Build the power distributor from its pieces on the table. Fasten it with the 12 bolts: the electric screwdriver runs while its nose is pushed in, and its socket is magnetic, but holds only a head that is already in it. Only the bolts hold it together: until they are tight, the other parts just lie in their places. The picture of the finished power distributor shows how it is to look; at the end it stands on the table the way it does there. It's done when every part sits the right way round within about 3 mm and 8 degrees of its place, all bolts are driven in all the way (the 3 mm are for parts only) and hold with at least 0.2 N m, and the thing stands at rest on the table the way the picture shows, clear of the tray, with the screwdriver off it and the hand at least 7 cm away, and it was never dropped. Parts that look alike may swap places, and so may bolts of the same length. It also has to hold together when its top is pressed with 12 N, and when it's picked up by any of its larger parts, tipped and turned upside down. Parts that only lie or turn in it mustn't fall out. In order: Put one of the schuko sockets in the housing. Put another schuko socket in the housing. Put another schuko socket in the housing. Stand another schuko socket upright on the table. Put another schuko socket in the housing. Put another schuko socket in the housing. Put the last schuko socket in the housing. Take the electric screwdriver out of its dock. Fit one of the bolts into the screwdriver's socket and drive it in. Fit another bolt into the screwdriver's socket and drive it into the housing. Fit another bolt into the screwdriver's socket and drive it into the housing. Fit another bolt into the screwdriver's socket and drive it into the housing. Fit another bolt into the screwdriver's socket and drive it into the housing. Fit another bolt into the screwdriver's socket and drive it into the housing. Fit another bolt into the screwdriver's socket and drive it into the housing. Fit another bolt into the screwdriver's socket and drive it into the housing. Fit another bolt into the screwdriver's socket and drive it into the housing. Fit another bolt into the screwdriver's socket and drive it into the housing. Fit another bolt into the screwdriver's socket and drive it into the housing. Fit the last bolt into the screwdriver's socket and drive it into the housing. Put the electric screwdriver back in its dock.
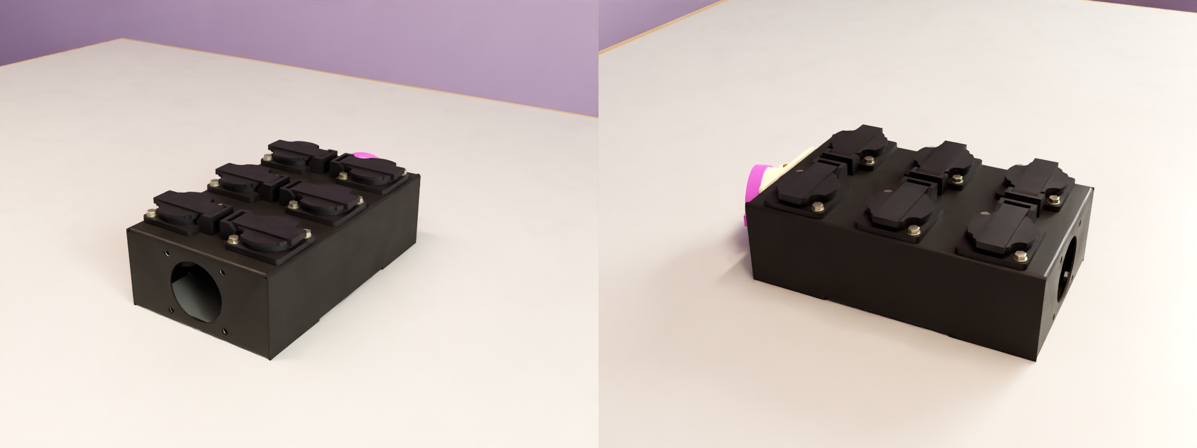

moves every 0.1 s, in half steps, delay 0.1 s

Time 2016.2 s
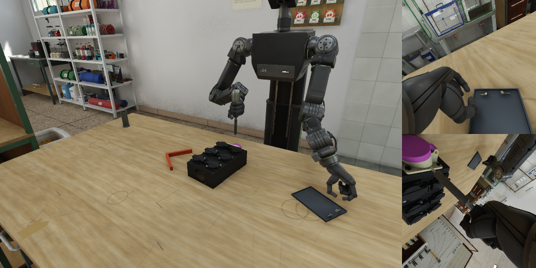C525 R526592490423513438563520425000t530553586i517530558m505526562r493523559l482523558e524603601 L608640403481594472417499555006t515473590i515447591m505463562r492466555l482467550e621599501

Ri500507487
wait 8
Ri500507488
hold
hold
hold
hold
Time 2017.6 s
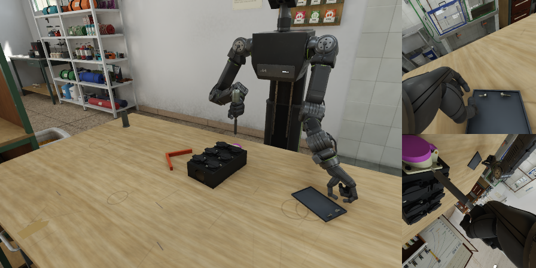C525 R526592490423513438563520425000t530553586i517530558m505526562r493523559l482523558e524603601 L608641403481594471416500554006t515473590i515447591m505463562r492466555l482467550e621599501

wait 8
Ri501507488
hold
hold
hold
hold
hold
hold
hold
Rr499514485
Ri500507488m499514488
hold
hold
hold
hold
hold
hold
Rr498514486
Rm500513487
hold
hold
hold
hold
hold
hold
hold
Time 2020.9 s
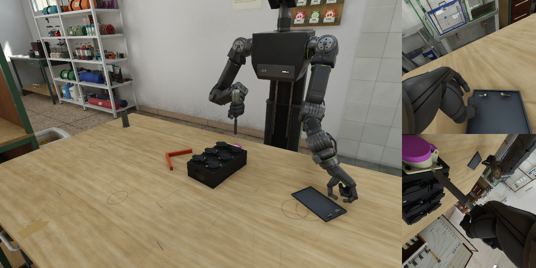C525 R526592490423513438563520425000t530554586i517530558m505526562r493523559l482523558e524603601 L608641403481594471416500554006t515473590i515447591m505463562r492466555l482467550e621599501

hold
Rr498515486
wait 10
Rr497515486
hold
hold
hold
hold
hold
Rr498515486
Ri501507488
Rr499515486
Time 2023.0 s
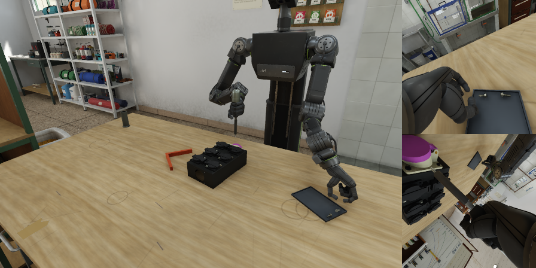C525 R526592490423513438563520425000t530553586i517530558m505526562r493523559l482523558e524603601 L608641403481594471416500554006t515473590i515447591m505463562r492466555l482467550e621599501

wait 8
Ri500507488
hold
hold
hold
hold
hold
hold
Rr497514486
hold
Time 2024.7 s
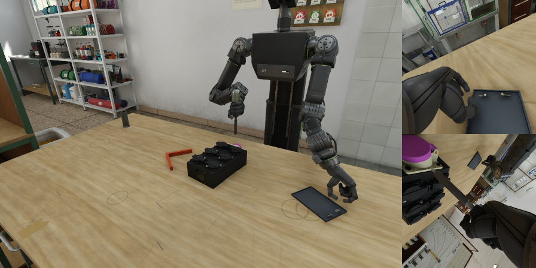C525 R526592490423513438563520425000t530554586i517530558m505526562r493523559l482523558e524603601 L608641403481594471416500554006t515473590i515447591m505463562r492466555l482467550e621599501

hold
hold
hold
hold
Rr499515486
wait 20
Ri501507488r497514486
